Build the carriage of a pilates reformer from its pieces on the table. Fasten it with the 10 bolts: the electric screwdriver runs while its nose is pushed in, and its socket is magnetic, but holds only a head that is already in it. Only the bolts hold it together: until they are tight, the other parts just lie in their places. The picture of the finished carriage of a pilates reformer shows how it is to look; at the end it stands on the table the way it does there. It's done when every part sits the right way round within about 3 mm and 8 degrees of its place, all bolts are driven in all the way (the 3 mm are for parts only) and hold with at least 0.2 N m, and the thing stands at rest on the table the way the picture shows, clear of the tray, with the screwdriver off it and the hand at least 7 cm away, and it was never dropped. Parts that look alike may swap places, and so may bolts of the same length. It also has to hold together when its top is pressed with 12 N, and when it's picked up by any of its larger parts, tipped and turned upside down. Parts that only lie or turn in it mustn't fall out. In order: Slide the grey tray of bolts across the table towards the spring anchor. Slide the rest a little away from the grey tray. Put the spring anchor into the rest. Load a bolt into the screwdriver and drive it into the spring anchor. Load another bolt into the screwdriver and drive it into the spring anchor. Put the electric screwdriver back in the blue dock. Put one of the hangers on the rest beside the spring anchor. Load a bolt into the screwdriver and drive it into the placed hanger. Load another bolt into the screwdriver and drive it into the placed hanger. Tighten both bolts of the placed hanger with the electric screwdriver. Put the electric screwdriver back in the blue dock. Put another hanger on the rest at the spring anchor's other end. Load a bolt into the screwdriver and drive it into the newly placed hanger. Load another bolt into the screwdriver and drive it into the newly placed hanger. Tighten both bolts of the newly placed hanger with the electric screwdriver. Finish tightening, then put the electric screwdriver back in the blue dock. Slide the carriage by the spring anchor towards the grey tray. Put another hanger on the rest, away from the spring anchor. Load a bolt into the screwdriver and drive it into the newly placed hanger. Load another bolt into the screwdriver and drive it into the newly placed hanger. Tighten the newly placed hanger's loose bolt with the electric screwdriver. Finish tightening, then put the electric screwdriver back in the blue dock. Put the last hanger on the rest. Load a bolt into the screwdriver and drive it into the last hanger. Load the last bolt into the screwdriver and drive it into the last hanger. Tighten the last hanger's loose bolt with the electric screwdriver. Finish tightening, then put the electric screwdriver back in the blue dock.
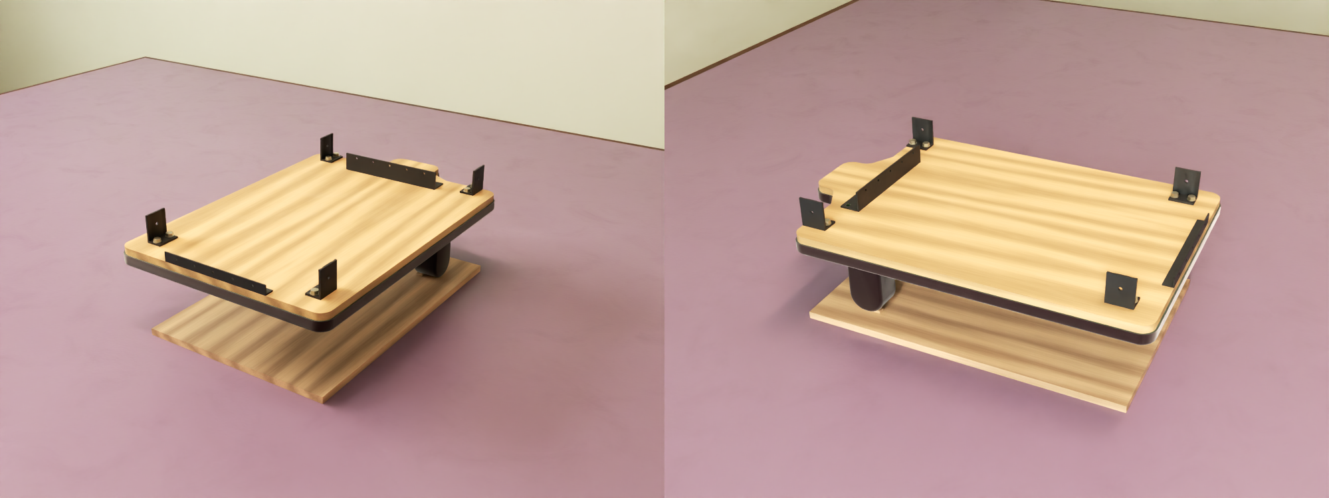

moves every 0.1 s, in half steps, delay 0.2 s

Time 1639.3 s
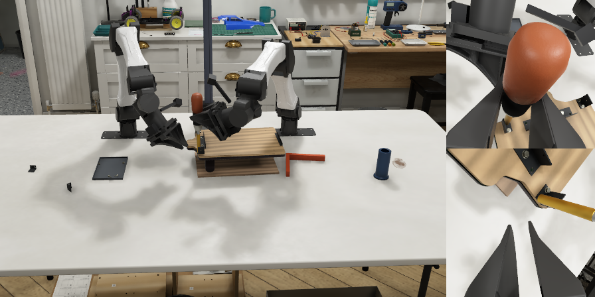C526 R467678625561577480572436473017 L474649624413540528529497596029

hold
hold
hold
hold
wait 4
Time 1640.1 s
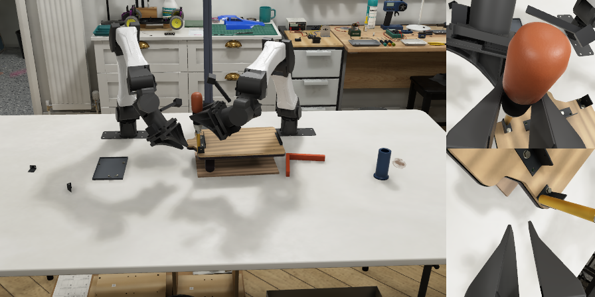C526 R467678625561577480572436473017 L474648625413540527529497596029

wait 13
R501506490495498503503
R504498500494500501500 L502430515483504519500
R507490517491502501496 L509430515483502522500
R517484536488502500500 L512430516482502525500
R523482558487500498496 L514430520
R527480565486500499500 L509432523484504524500
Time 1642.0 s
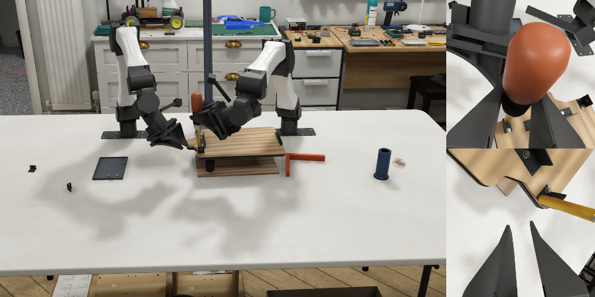C526 R468678625561577479572436474016 L474648624413540527528497596029

R526486556487502498497 L505432520
R518512538494504501500
R510538520503506505497 L503432517489504521500
R505546504507506508500
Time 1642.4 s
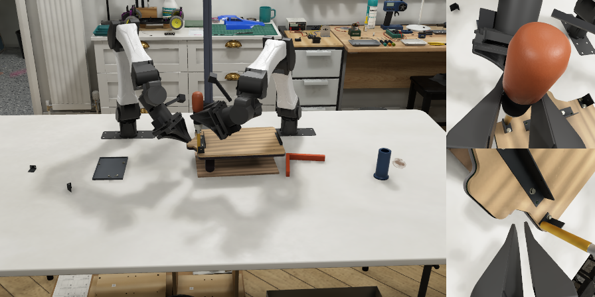C526 R471677635562576479572435478009 L474648625412540526528500596029

R502542496507506508505
R504536495
R503534498506504506500
R498538501507504508500 L504430519
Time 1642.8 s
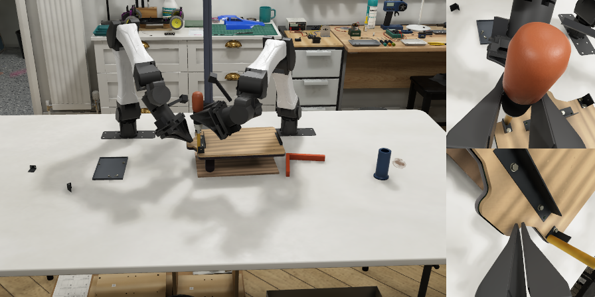C526 R472680638561577479573436477005 L474648625412540526528500596029

R496544505509504511500 L504426519
R491548508510504513500 L506416522485504523500
R489550509511504514500 L506406526483504522500
R488550512511504514500 L511394531478504522500
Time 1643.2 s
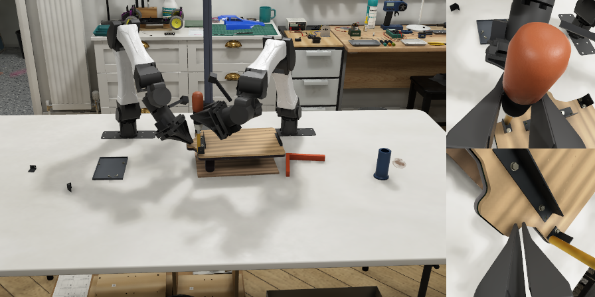C526 R472681638560577480573436476005 L474648625412540526528500596029

R490546511 L513388534477502523500
R494526506505504509500 L513392534476502521500
R501500502498502501500 L512400532478504522500
R504486500493502497500 L511418526483504519500
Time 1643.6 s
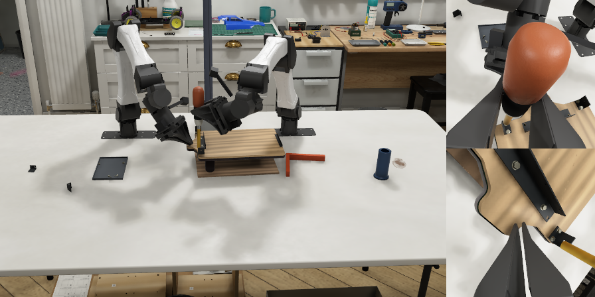C526 R472682638559578480574437475005 L475642627411539524528506596029

R504474500491502496500
R504472500490502494500
hold
hold
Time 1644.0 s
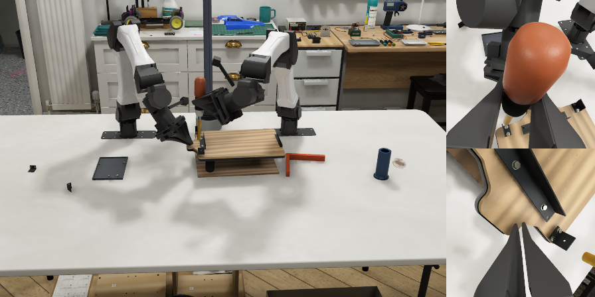C526 R472681638560578479574437476005 L476638628410539522528510595029

hold
hold
hold
hold
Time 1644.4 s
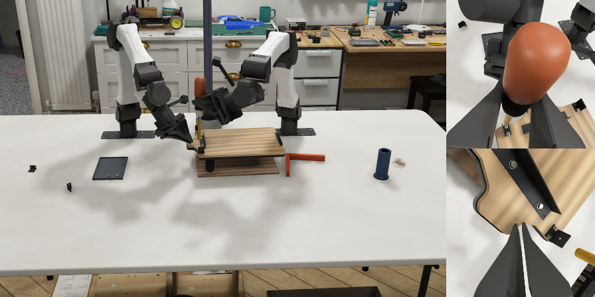C526 R472679638560577478573436477005 L476638628410539522528510595029

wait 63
R501476497495504496500 L505438527490506518500
R499458494495504491500 L503428545490510518500
R495438499499508487500 L505414567486512520500
R490420503504514484504 L509396590481514523500
R488408514518524480500 L514380617477518523500
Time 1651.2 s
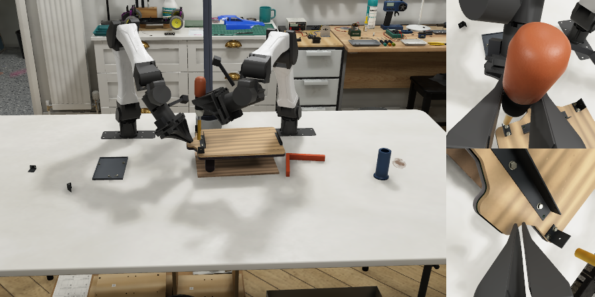C526 R472679638561576477573435477005 L476637629411539522528511595029

R485402525532532476505 L516372637471522526500
R483408534550538475500 L518382648471524526500
R481422539565544476500 L523406656478526525500
R480446537578546479500 L519446654488528519500
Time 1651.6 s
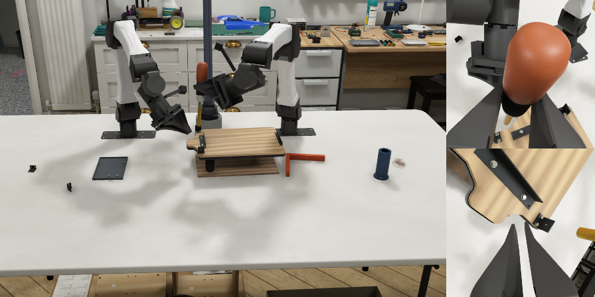C526 R469668639564573476564432464010 L477625643410537523533523592029

R482472532589548485503 L512488642498530513500
R485486525593546489500 L498534615513530506500
R488498519596546490500 L488572586525528499500
R491508512598546493500 L485580558530524496500
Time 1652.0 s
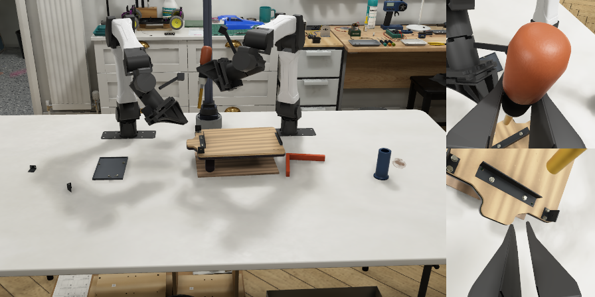C526 R466664642565575485551443436013 L478623660412536530541528587029

R492514510596544494503 L487566538526518496500
R491514505596544497500 L488544519522514501500
R492514498592544499500 L492528510518510503500
R492516495588542499500 L496510509
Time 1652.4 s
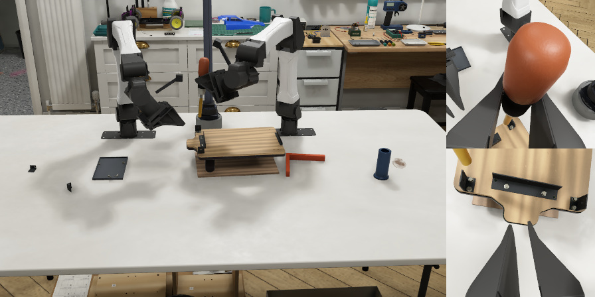C526 R464668643565576506533479408016 L475637668418538543551513585029

R492516495582538500500
R494512494567534500500 L498490513
R498506492553526499504
R500498493537520499500
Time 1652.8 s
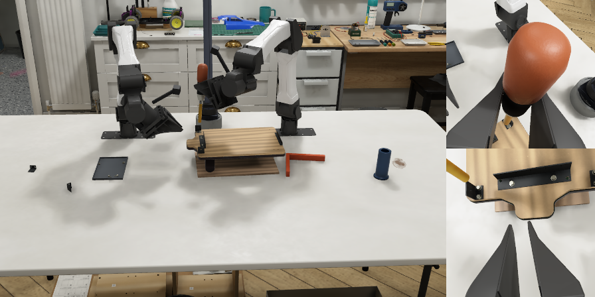C526 R462672643565573521519511402016 L475640667419539544552512585029

R502492492524514497497
R502490492517510497500
hold
hold
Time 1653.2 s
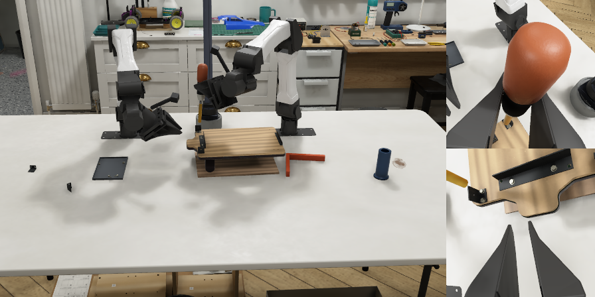C526 R462673643566570527511527404017 L475640667419539544552512585029

hold
hold
hold
hold
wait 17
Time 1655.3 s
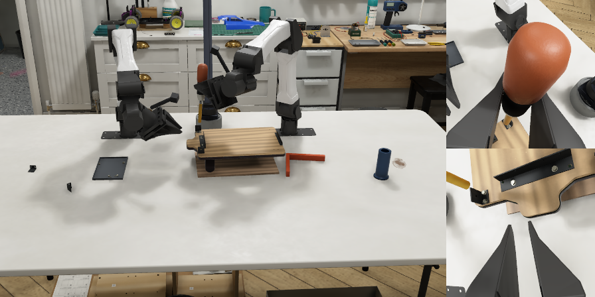C526 R462673643567569528511528405017 L475640667419539544552511585029

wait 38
R502492496502502496500 L499486510510504508500
R508488509493494492500 L499486505504504507500
R510482524479482489500 L498486501501502506500
R507480540466470483500 L499486503
R503480552452460477500 L499488503500502504500
R498478564441448472500 L500488504
R495480566432440468500 L499492503
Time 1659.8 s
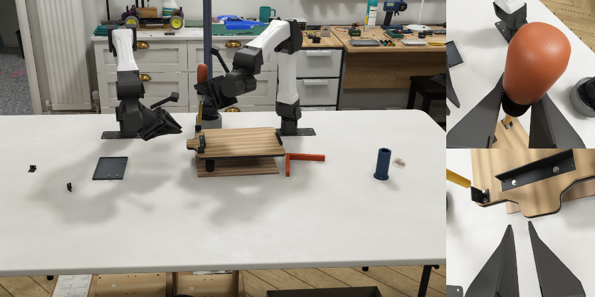C526 R462672645567569528517522404017 L475640667419539544552511585029

R491484568427436467500 L497500499504504502500
R488488570424432466500 L494510494507504500500
R485492572421432465500 L492518491511504498500
R484496567421432465500 L488522488511502498500
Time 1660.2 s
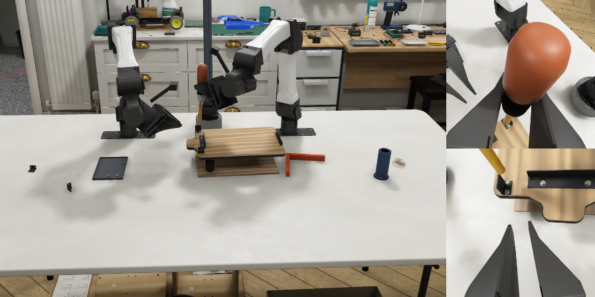C526 R461671654568569526540495409017 L475641667419539544552511585029

R483500561423434469500 L489516490509502499500
R485504553430440472500 L490508492507502500500
R488504539442450476500 L490506492
R492504530456462480500 L491504493507502503500
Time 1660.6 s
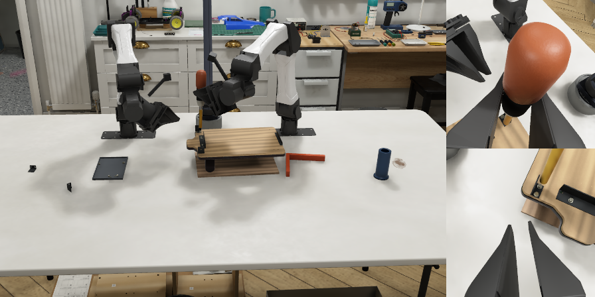C526 R458670662569568524559467426017 L474645666421540546553505585029

hold
R499502514478482487500
hold
hold
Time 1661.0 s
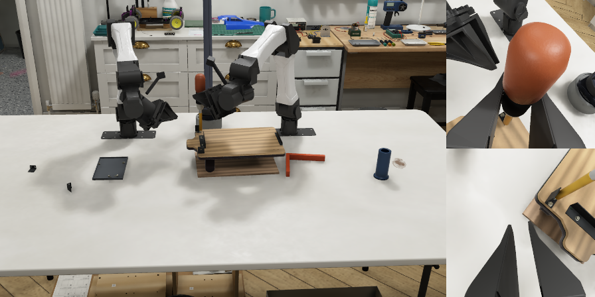C526 R456671666569568523568449447017 L474648665422540548553502585029

hold
hold
R506494506
hold
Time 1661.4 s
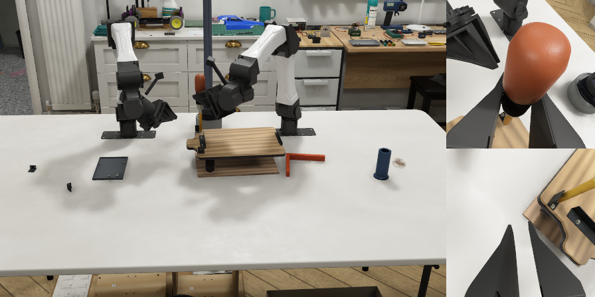C526 R456672667570568523569446451017 L474648665422540548553502585029

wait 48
R504494502498500497500 L495484499
R499498491507508503500 L493478497506500510500
R499500479518518510500 L493472497507500512500
R504498467531530517500 L493470497510500513500
R510496454544542520500 L495468499
R515494442556552525500 L493466500
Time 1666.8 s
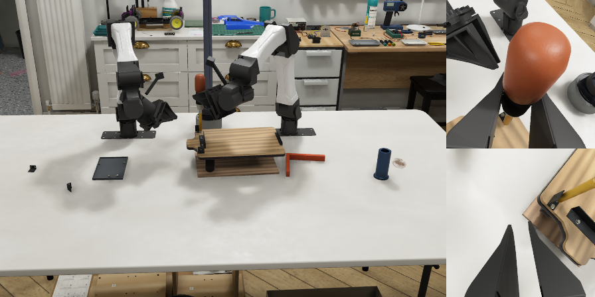C526 R456672666570568523568448448017 L474648665422540548553502585029

R516494437564560529500 L493466500511500514500
R517496434569566531500
R515500431573568533500 L493470497
R511506428576572534500 L493472497510502513500
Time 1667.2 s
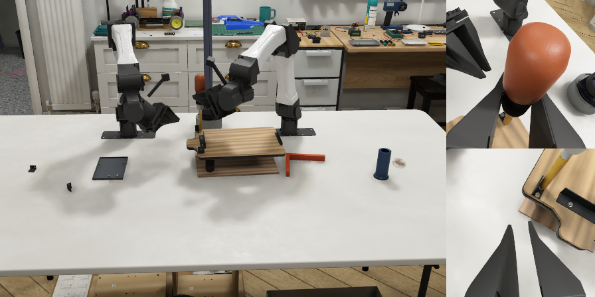C526 R459671659569569524559467426017 L474648665422540548552501585029

R509512425576572534500 L493476497
R507516429572568534500
R503520435565562531500
R499518447553550527500
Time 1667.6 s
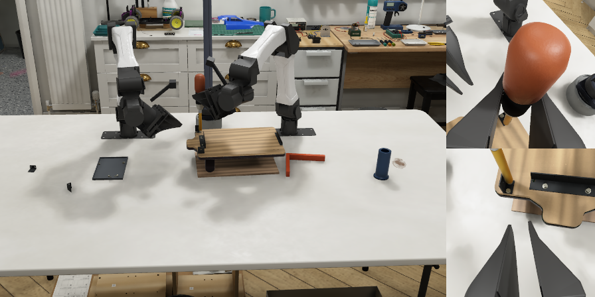C526 R461671650568569526536500407017 L473648665422539548552500585029

R495516461541540522500
R494512474
R493510481519518512500
hold
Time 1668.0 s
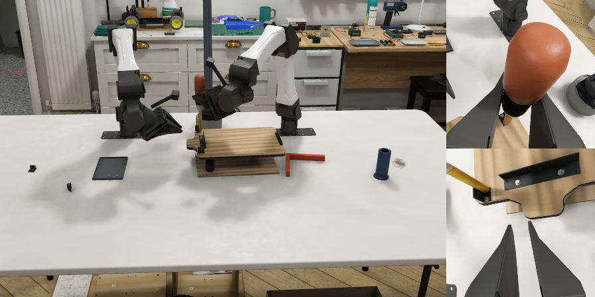C526 R462673644566570527514524404017 L473648665422539548552500585029

hold
hold
hold
hold
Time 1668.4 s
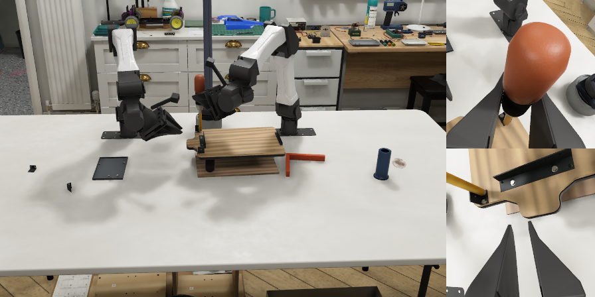C526 R462673643566570527511528404017 L473648665422539548552500585029

R494506490506504506500
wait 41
L495478499506500510500
L495490496506500506500
R493506492 L494500494504500502500
L496510493504500500500
L498524492503500493500
L498544489502500487500
L498562489501500478500
L500580488500500472500
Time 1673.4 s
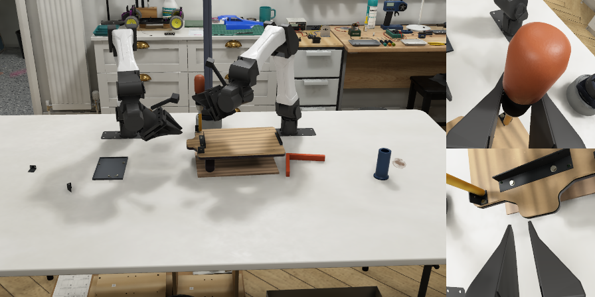C526 R462673643566570528510528405017 L473649665422539548552500585029

L499562491498500478500
L502526496496498489500
L500496500496500500500
L500466504497500511500
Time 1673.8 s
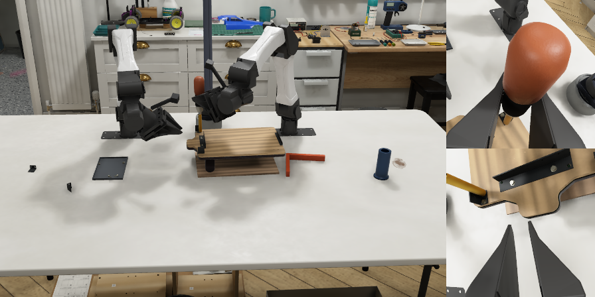C526 R462673643566570528510528405017 L473650664422540549552498585029

L501454506496502516500
L502448508
L501448509494502517500
L501448509
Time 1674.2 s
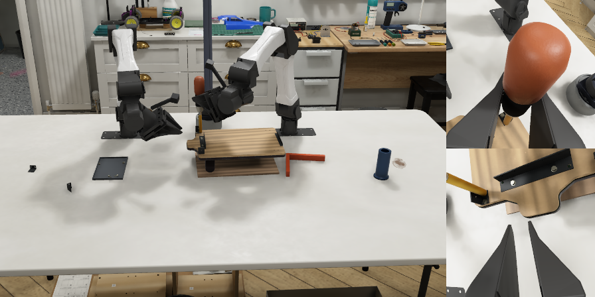C526 R462673643566570528510528405017 L473649664422539548552498585029

hold
hold
hold
hold
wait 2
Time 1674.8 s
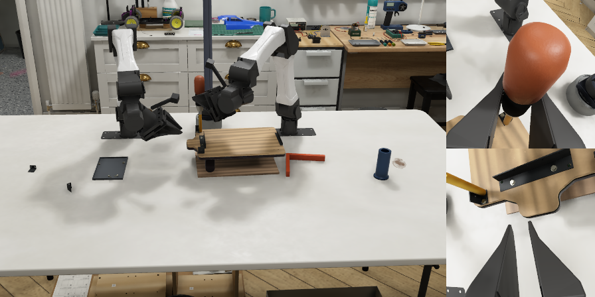C526 R462673643566570528510528405017 L473649664422539548552499585029

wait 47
R497506495505502504503 L500454507498502515500
R513510502500496496500 L500456504
R528512509497488488496 L499460503500502516500
R545518513490480480500
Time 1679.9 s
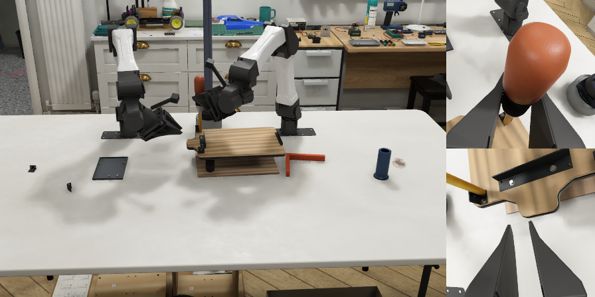C526 R462673643566570527510528405020 L473649664422539548552499585029

R558524515488474472496
R561530517487472470500
R555532514490476471497
R540532509494482478500
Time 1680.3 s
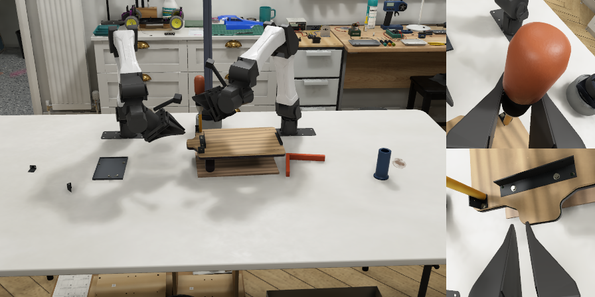C526 R467675645568567531519524405012 L473649664422539548552499585029

R525530506498488485500
R515528505503492489500
R509524507505494492500
R507522508
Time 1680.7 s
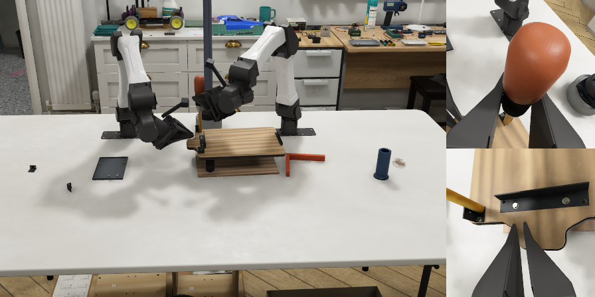C526 R472678646570562534528520406008 L473649664422539548552499585029

R507524508505496497503 L499456505
R503532510505496501503 L501444509497502518500
R501538509503496505497 L504432511493502520500
R499544510504496507500 L507420517491502524500
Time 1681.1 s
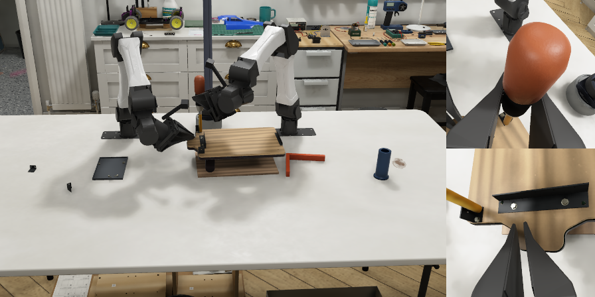C526 R472679646571561535529520406010 L473649664422539548552499585029

R497546511503496510500 L511408522486502527500
L513396530480502528500
R497538511 L518386534476502530500
R501518509499496503500 L518396534477502528500
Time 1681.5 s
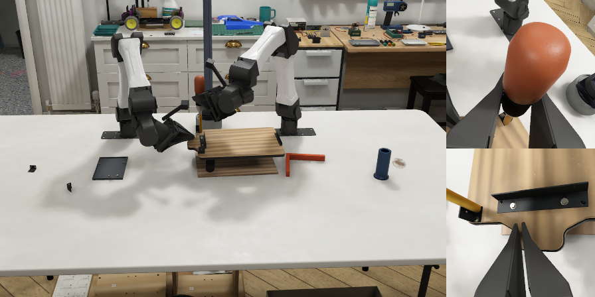C526 R473680645571561535529520406005 L474648664422539548552499586029

R503496510496496498500 L514414527484502524500
R505484509492496495500
R505476509489496493500
R505474509
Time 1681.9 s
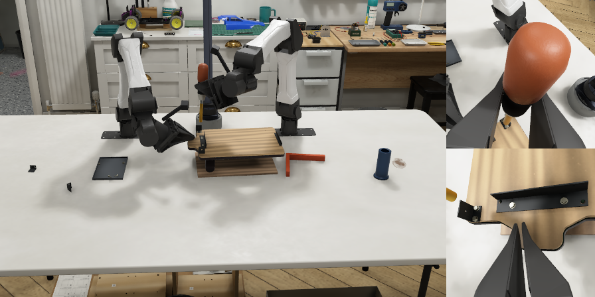C526 R473680645571561535529520406005 L476639668419539544552511585029

hold
hold
hold
hold
